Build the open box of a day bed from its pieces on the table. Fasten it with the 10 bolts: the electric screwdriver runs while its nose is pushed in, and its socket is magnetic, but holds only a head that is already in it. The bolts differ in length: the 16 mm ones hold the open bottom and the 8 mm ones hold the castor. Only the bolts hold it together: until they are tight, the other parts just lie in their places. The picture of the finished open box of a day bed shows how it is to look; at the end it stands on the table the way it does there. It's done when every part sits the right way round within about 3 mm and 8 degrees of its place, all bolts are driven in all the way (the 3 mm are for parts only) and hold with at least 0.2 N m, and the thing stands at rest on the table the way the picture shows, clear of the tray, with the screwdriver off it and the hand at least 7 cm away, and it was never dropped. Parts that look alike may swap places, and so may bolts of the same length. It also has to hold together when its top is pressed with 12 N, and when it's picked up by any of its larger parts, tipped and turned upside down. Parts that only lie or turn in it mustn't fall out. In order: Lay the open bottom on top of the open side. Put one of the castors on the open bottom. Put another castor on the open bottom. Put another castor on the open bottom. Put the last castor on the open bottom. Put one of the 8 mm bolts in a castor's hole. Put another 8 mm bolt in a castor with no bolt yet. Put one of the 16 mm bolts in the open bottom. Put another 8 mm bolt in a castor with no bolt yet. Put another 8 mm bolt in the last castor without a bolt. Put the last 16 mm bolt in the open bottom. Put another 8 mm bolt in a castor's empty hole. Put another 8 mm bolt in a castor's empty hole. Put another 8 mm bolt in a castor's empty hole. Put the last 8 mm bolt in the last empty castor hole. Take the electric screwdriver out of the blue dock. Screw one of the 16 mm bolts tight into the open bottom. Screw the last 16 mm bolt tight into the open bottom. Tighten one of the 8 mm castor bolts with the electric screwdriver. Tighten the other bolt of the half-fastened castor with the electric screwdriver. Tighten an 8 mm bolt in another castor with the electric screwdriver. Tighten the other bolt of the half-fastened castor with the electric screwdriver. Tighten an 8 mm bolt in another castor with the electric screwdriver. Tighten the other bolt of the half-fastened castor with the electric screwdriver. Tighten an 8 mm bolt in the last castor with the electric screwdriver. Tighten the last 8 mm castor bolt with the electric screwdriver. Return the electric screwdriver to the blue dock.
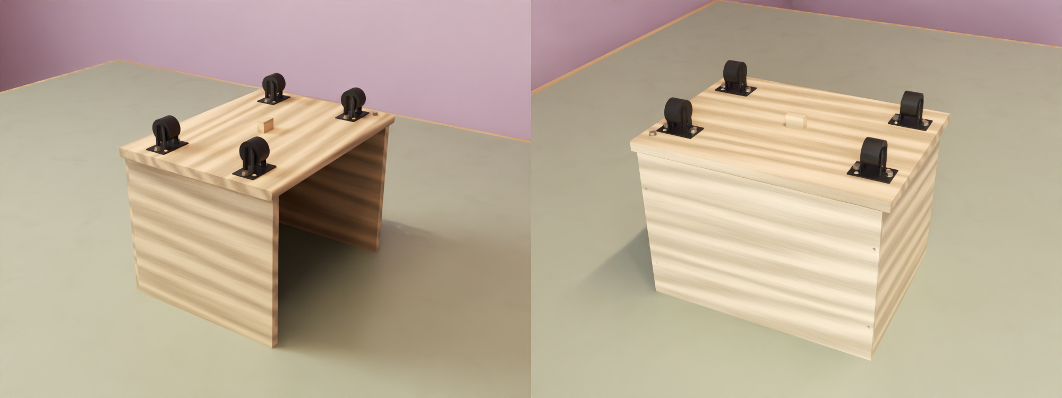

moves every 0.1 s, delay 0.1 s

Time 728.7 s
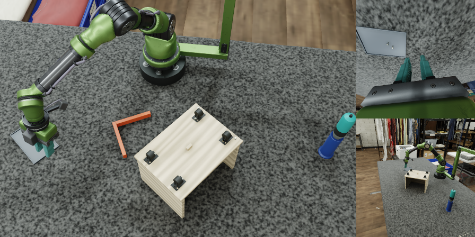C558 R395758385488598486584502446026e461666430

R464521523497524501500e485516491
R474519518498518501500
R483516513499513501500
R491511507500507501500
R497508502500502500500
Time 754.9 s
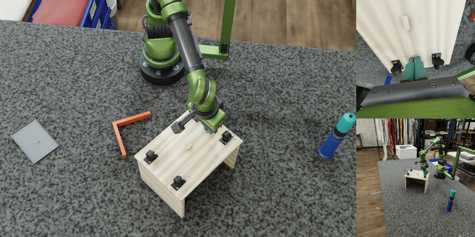C558 R520733388516598515429501571006e487651449

R500500500500500500515
R500500500500500500504
R500500500499500502500
R499499500496500504500
R499499500491500509516
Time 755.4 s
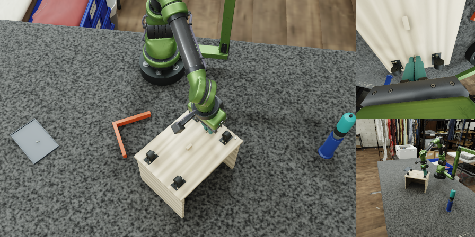C558 R520733388514598514429500571010e487651449

R498499500485500515500
R498498499481500519500
R498497499479500521500
R499497499478500522500
R499497499478500522500
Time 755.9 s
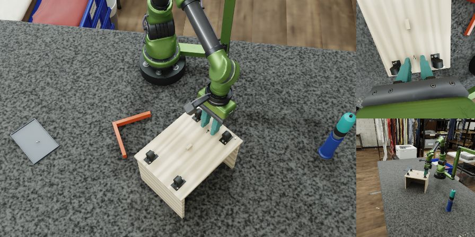C558 R519732388487598487429500571026e490648459

R498497498478500522500
R498497498478500522500
R498497498478500522500
R498497498478500522500
R498496497478500522500
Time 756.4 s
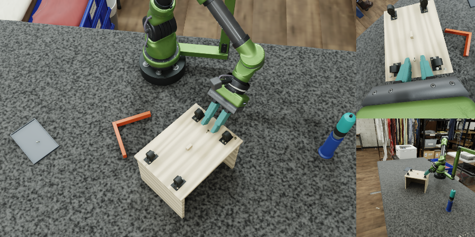C558 R519731388451572451429500570026e498649460

R499497497478500521500
R499498498482500518500
R500499498487500513500e518513485
R500499499493500508500
R499500499497500503500
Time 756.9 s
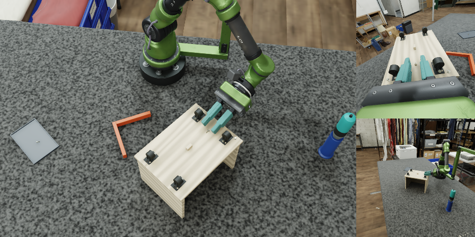C558 R518730387433531433429500571026e511655453

hold
R500500500
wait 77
R500500500500500500484
R500501499
R499501498500499500500
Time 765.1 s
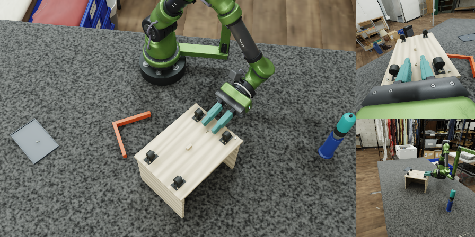C558 R518729387432527432429500571026e512656452

R499502498
R499502499500499500500
R500501499
hold
hold
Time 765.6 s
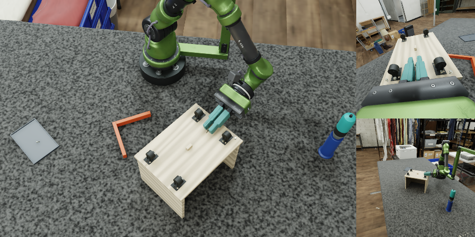C558 R518730386433527431428500569010e512656451

hold
hold
hold
hold
hold
hold
hold
R500500500500500500490
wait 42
R500499500
R499496499
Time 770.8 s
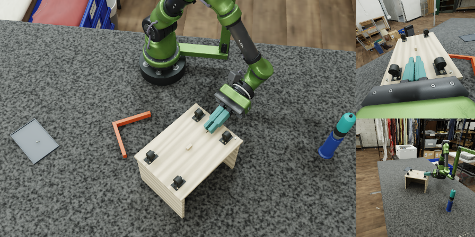C558 R518730386433527431428500569006e512656451

R500491495500501499500
R501485490501503498500
R500482481502506496500
R498481472503509494500
R494484463506512492500
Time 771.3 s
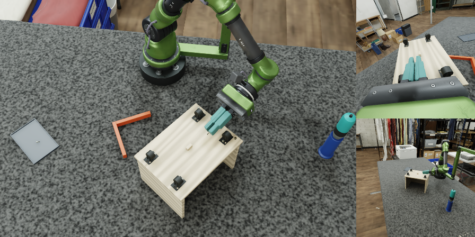C558 R518723380430532436433502574006e510655452

R490488458510514490500
R484493456513514488500
R477496457516513486500
R473496462519510483500e484516467
R473496468521507481500
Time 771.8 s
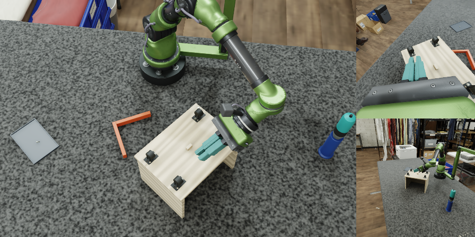C558 R509718357427559466454494588006e508661439

R475497474521503479500
R478497479520499477500
R480499484517495475500
R482501487514492474500
R485506489510490474500
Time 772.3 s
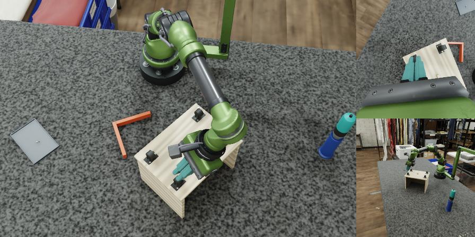C558 R497717345460591494448483584006e497671423

R488511490507489475500
R491515493504489479500
R494518495502491484500
R498518498500494490500
R500517500500497495500
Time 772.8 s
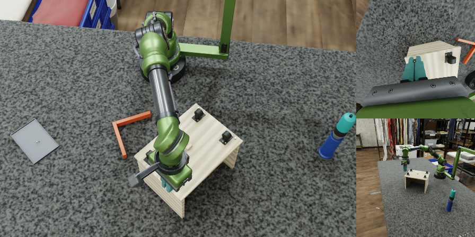C558 R492725341497600500430498571006e482675418

R501512502500499498500
R501508502
hold
R501501500
hold
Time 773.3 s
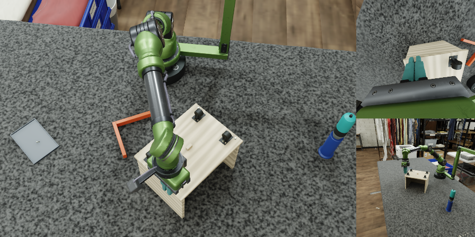C558 R492729342500600500429500570006e479674419

R500501500
hold
hold
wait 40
R501503502501501499500
R502505503
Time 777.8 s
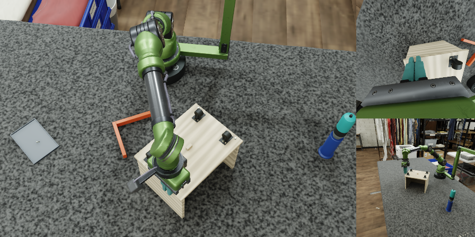C558 R492730342500600500429500570006e479674419

R502504502
R501503500
hold
R500503500
R500503500
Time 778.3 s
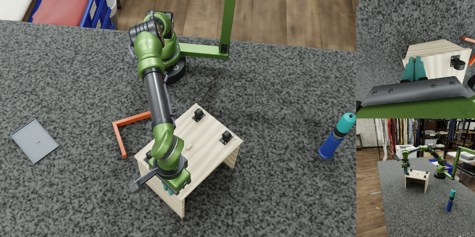C558 R493732343501600500429500571006e479674419

R500502500
hold
R500502500
hold
hold
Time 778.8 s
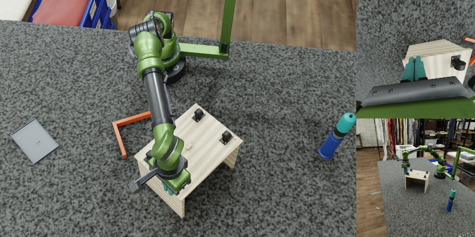C558 R493732343501600500429501571006e479673419

hold
hold
hold
hold
hold
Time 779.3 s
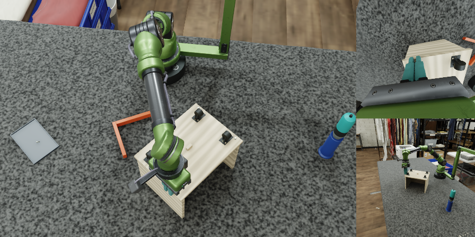C558 R493732343501600500429501571006e479673419

hold
R500500500
R500499500
R500498499
hold
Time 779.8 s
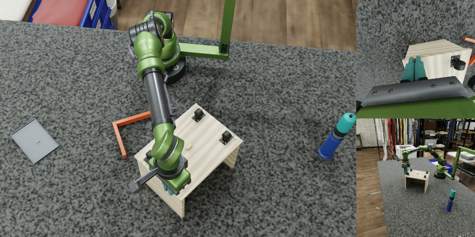C558 R493732343501600500429500571006e479673419

R500500500
R501501501
R501501501
R500502500
R499502500
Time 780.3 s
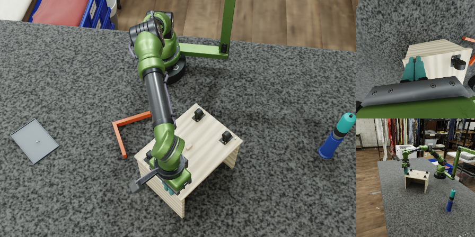C558 R493732343501600500429500571006e479673419

R500502501
hold
hold
hold
hold
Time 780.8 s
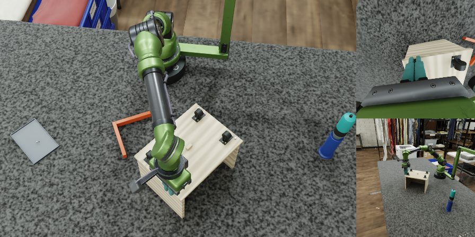C558 R493732343501600500429500571006e479673419

hold
hold
hold
hold
hold
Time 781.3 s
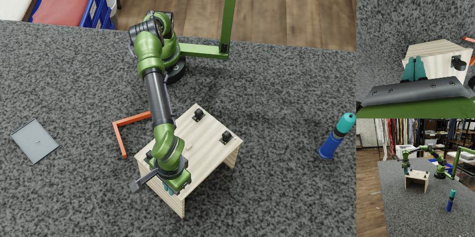C558 R493732343501600500429500571006e479673419

hold
R500501500
R500502500
R500502500
R500501499500500500514
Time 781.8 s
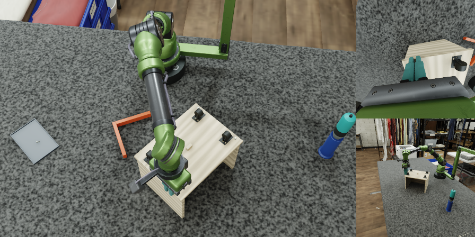C558 R493733343501600500429500571006e479673419

R500501499500500500507
hold
hold
hold
hold
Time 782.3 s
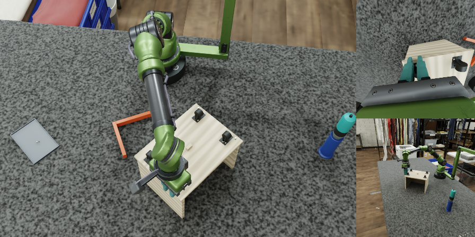C558 R493733343501600500429500571013e479674419

hold
hold
hold
hold
hold
